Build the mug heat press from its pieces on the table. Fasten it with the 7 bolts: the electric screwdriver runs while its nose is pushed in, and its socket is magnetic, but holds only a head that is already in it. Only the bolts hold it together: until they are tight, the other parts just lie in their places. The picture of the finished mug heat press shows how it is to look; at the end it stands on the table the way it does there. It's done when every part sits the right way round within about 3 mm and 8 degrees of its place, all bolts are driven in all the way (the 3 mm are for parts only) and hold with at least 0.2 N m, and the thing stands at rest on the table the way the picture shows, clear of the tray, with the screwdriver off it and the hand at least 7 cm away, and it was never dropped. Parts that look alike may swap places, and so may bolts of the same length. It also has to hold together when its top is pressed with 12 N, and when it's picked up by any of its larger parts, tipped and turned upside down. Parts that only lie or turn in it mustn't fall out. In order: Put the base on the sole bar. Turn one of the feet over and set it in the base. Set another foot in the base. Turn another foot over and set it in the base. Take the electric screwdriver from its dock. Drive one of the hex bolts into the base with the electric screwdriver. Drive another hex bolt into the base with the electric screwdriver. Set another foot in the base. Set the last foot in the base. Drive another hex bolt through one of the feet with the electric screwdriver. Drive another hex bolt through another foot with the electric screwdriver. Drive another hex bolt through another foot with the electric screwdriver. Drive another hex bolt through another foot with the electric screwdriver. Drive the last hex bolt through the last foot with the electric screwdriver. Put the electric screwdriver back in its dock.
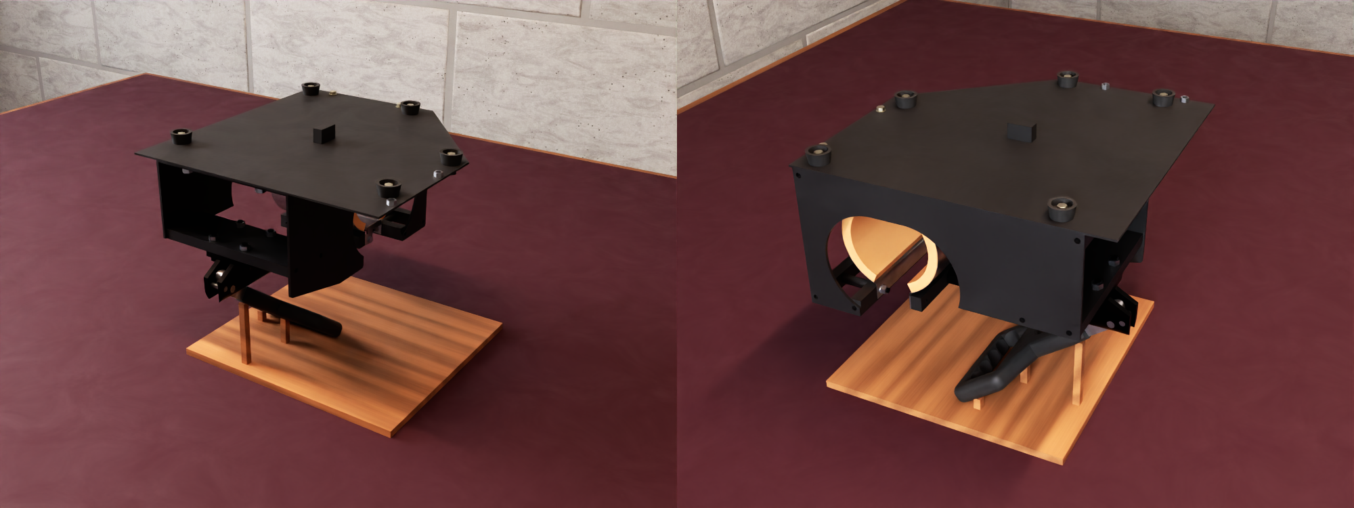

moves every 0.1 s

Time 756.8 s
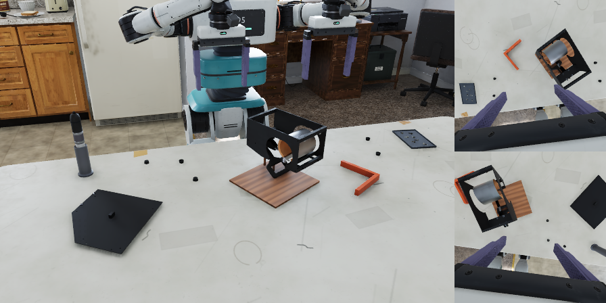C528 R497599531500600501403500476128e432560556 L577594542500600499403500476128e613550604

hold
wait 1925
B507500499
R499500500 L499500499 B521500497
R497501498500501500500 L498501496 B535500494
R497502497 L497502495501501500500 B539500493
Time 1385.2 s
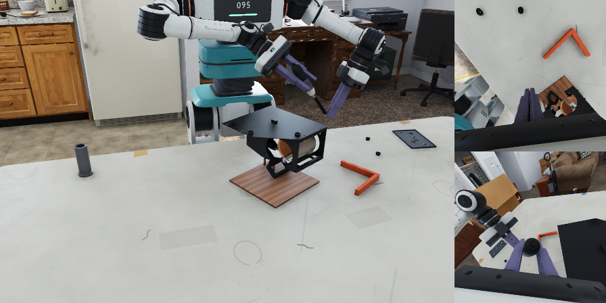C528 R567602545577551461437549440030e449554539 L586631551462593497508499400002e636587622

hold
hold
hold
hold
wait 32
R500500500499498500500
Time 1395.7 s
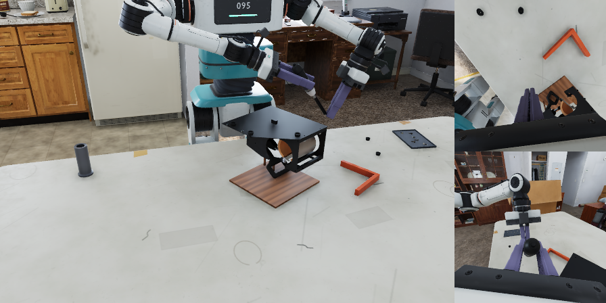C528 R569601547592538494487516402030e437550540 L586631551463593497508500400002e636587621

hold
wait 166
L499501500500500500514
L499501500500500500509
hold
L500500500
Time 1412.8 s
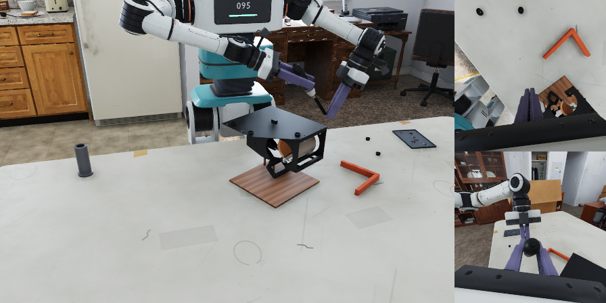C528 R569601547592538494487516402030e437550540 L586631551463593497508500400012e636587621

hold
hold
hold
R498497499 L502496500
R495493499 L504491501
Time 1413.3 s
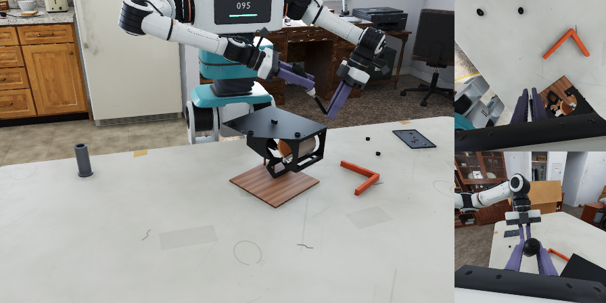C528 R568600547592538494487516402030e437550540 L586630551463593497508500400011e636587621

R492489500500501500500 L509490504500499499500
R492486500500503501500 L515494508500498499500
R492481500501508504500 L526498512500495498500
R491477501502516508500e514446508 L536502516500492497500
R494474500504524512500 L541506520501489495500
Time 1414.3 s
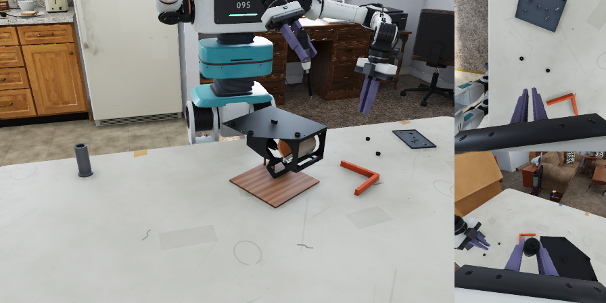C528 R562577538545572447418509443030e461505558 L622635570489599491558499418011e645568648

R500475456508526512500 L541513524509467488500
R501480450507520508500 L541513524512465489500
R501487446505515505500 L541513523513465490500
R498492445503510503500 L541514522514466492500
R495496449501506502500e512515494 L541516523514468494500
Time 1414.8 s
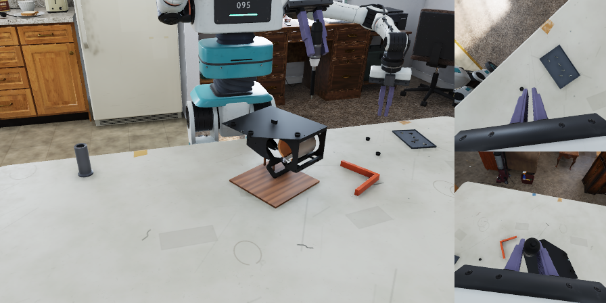C528 R562570511517583447404501472030e476510558 L645643582506599514596498471011e645568649

R493501452500504501500 L542518523512472496500e494528490
R491507457500503501500 L542519524511476497500e492531492
R487514463500502500500 L541524526509481499500
R485520470500502500500 L538526523507487499500
R488521481 L530525518504492499500
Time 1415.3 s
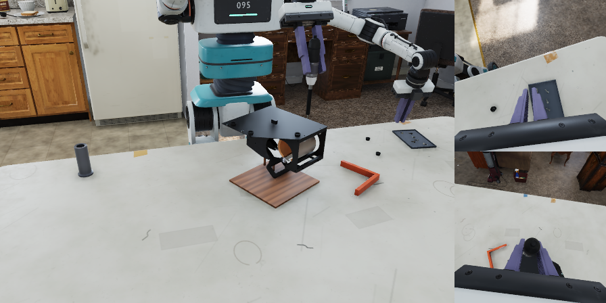C528 R556577490513584447403500476030e477518553 L667655595500594533600497508011e642580644

R493521492 L521524511502495499500
R497518498 L511520505
R500512500 L503515501
R500505500 L500508500
R501501501
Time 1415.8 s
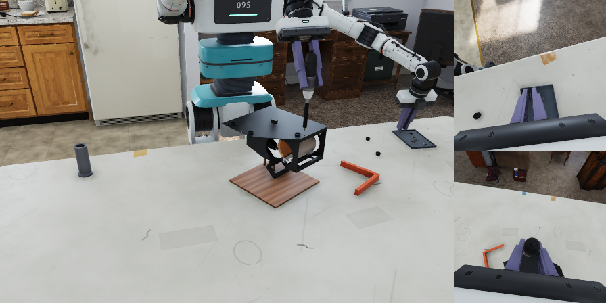C528 R555584489513584447403500476030e475522551 L671663597499594534599497511011e641584642

L500500500500500500500
R500499501
hold
hold
hold
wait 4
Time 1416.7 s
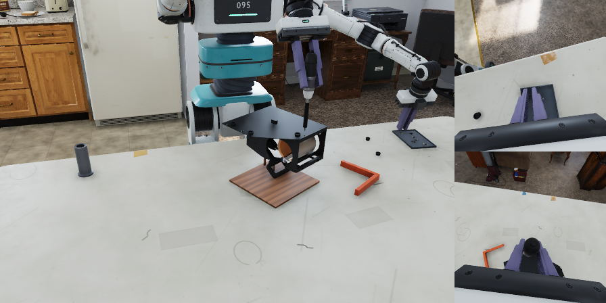C528 R555584489513584447403500476030e476522551 L671663597499594534599497511011e641584641

hold
hold
hold
hold
hold
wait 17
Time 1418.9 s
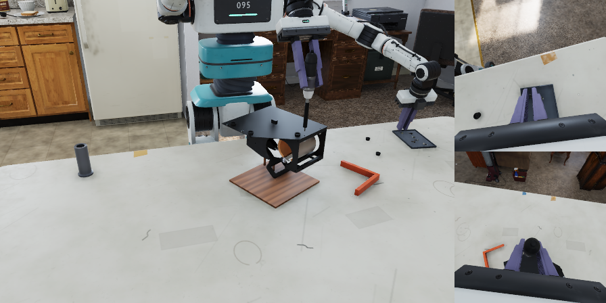C528 R555584489513584447403500476030e476522551 L671663597499594534599497511011e641584641

hold
hold
hold
hold
hold
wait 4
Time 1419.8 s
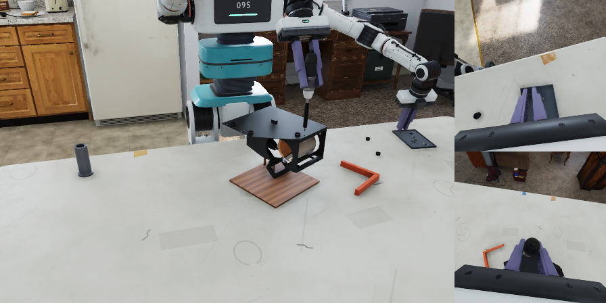C528 R555584489513584447403500476030e476522551 L671663597499594534599497511011e641584641

hold
hold
hold
hold
hold
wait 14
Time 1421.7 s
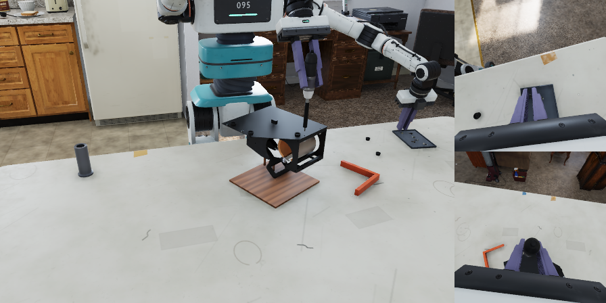C528 R555584489513584447403500476030e476522551 L671663597499594534599497511011e641584641

hold
hold
hold
hold
hold
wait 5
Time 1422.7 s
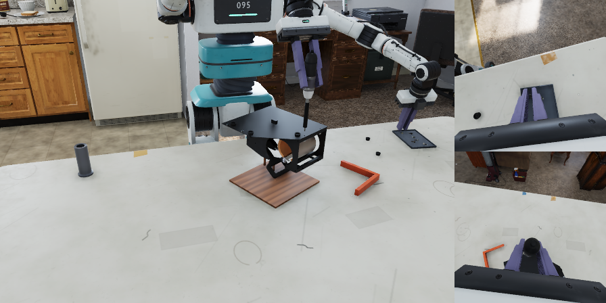C528 R555584489513584447403500476030e476522551 L671663597499594534599497511011e641584641

hold
hold
hold
hold
hold
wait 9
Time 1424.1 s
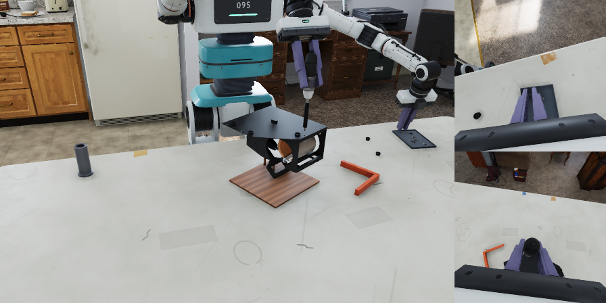C528 R555584489513584447403500476030e476522551 L671663597499594534599497511011e641584641

hold
hold
hold
hold
hold
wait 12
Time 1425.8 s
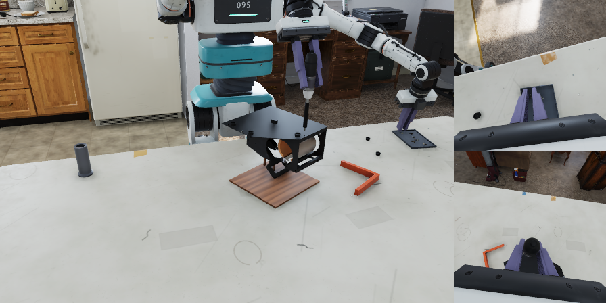C528 R555584489513584447403500476030e476522551 L671663597499594534599497511011e641584641

hold
hold
hold
hold
hold
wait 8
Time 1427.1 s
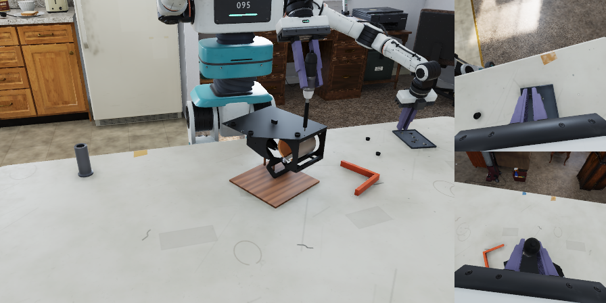C528 R555584489513584447403500476030e476522551 L671663597499594534599497511011e641584641

hold
hold
hold
hold
hold
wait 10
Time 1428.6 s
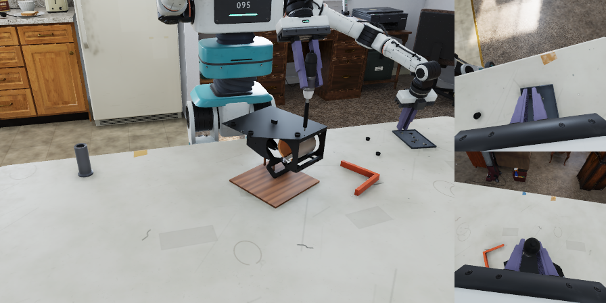C528 R555584489513584447403500476030e476522551 L671663597499594534599497511011e641584641

hold
hold
hold
hold
hold
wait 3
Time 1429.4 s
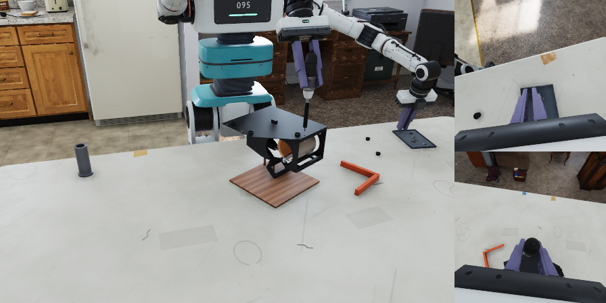C528 R555584489513584447403500476030e476522551 L671663597499594534599497511011e641584641

hold
hold
hold
hold
hold
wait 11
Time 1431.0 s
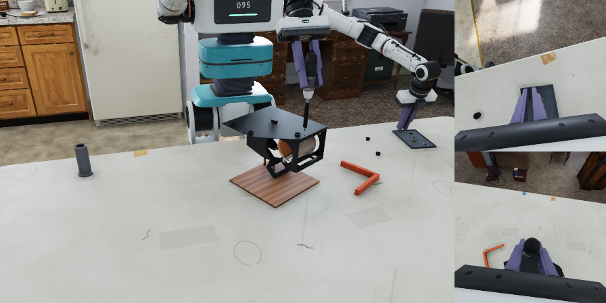C528 R555584489513584447403500476030e476522551 L671663597499594534599497511011e641584641

hold
hold
hold
hold
hold
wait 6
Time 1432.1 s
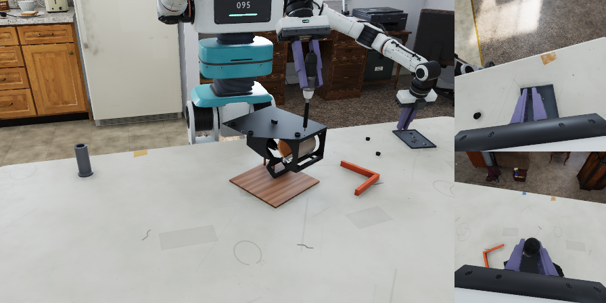C528 R555584489513584447403500476030e476522551 L671663597499594534599497511011e641584641

hold
hold
hold
hold
hold
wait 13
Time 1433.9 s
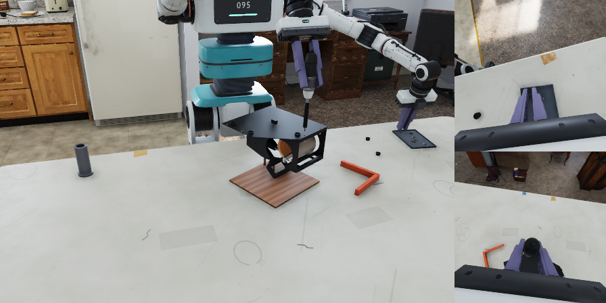C528 R555584489513584447403500476030e476522551 L671663597499594534599497511011e641584641

hold
hold
hold
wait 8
R500501500
R500503500
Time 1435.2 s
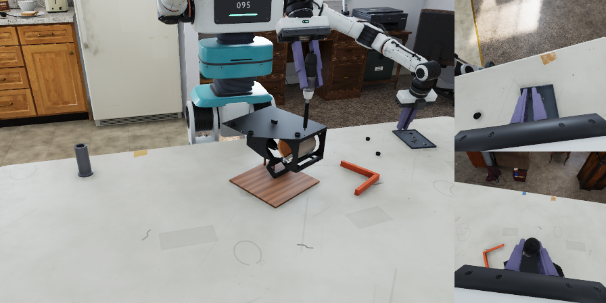C528 R555585489513584447403500476030e476522550 L671663597499594534599497511011e641584641

R500505500
R501505500
R501504501
R500503501
R500503501
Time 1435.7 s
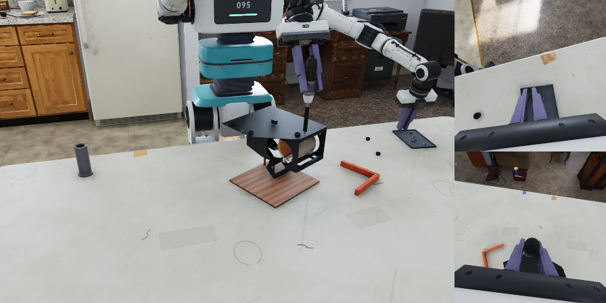C528 R555587489513584447403500476030e476523550 L671663597499594534599497511011e641584641

R500503500e502499502
R500502500
R500502500
R500501500
hold
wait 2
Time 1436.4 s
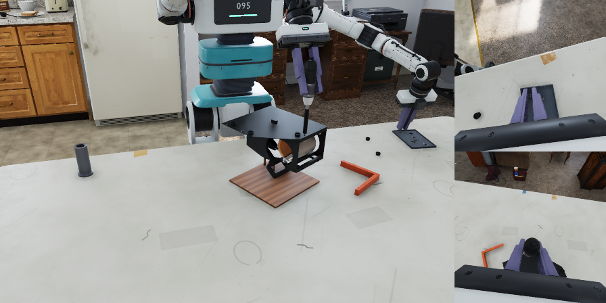C528 R555589489513584447403500476030e476523550 L671663597499594534599497511011e641584642

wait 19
R500500500
R500502500
R500503501
R500502501
hold
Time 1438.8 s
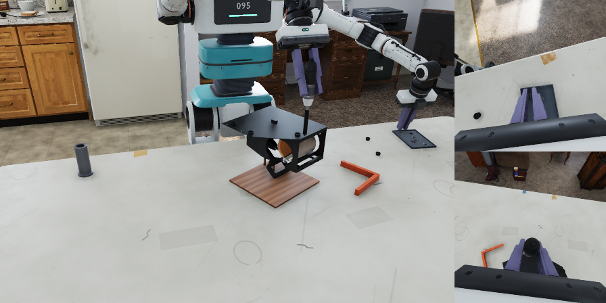C528 R555590489513584447403500476030e476523550 L671663597499594534599497511011e641584642

R500502500
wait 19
R500503500
R500504500
R500505500
R500506499
R500506499
R500506499
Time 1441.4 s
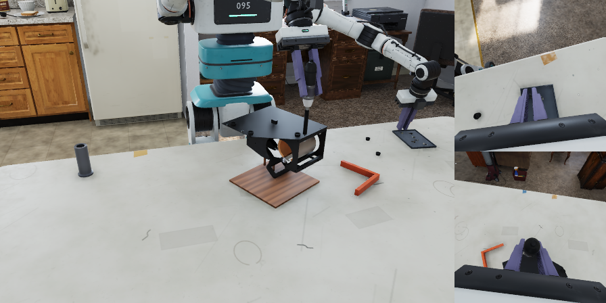C528 R555590489513584447403501476030e476524550 L671663597499594534599497511011e641584642

hold
hold
hold
hold
hold
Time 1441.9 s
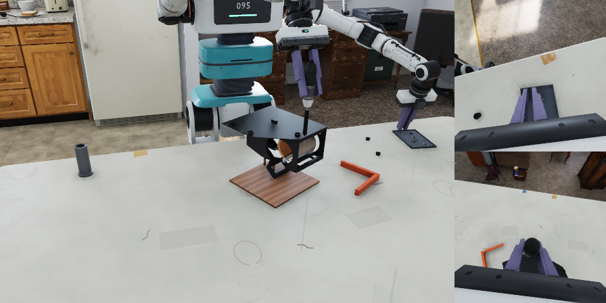C528 R555590489513584447403501476030e476524550 L671663597499594534599497511011e641584642

hold
hold
hold
R500506499
hold
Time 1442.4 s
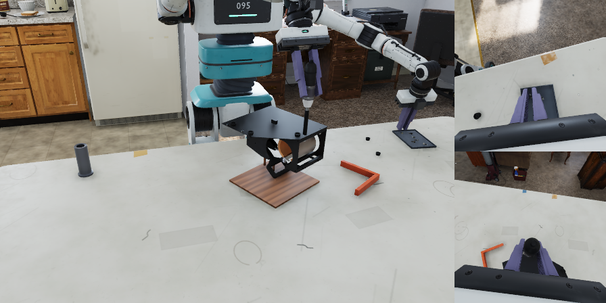C528 R555590489513584447403501476030e476524550 L671663597499594534599497511011e641584642

R500506499
hold
R501506499
hold
hold
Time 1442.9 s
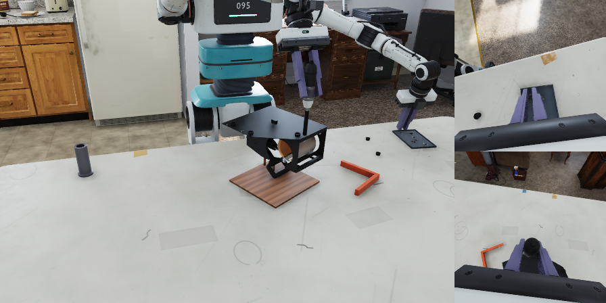C528 R555591489513584447403500476030e477524550 L671663597499594534599497511011e641584642

hold
R500506500
hold
hold
hold
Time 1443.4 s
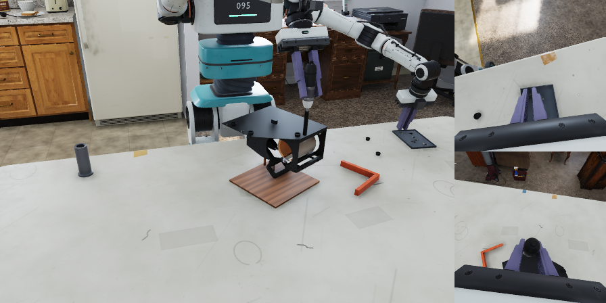C528 R555591489513584447403500476030e476524550 L671663597499594534599497511011e641584642

hold
hold
hold
R500506499
hold
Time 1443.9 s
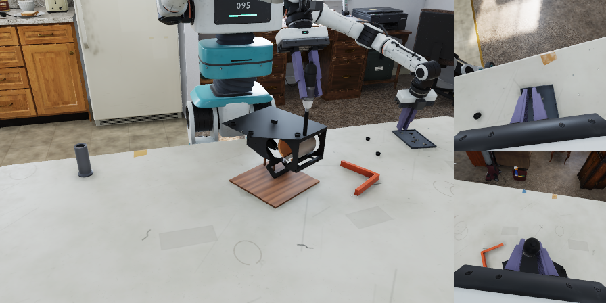C528 R555591489513584447403500476030e476524550 L671663597499594534599497511011e641584642

hold
R501505499
hold
hold
R500506500
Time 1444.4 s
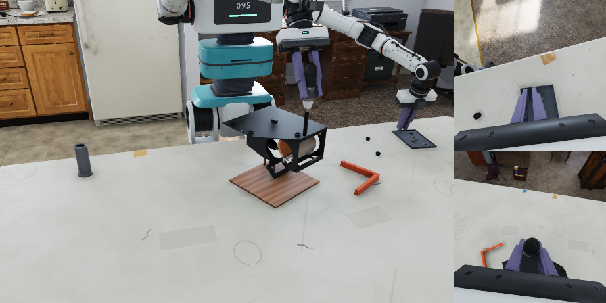C528 R555591489513584447403500476030e477524550 L671663597499594534599497511011e641584642

hold
hold
hold
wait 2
R501504499
R501502499
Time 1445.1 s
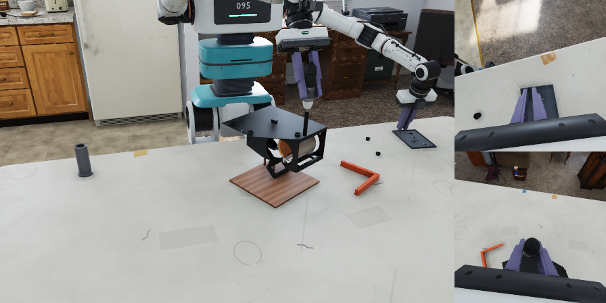C528 R555591489513584447403500476030e477524550 L671663597499594534599497511011e641584642

R500500500
R500498500
R500497500
R500495500
R500492500
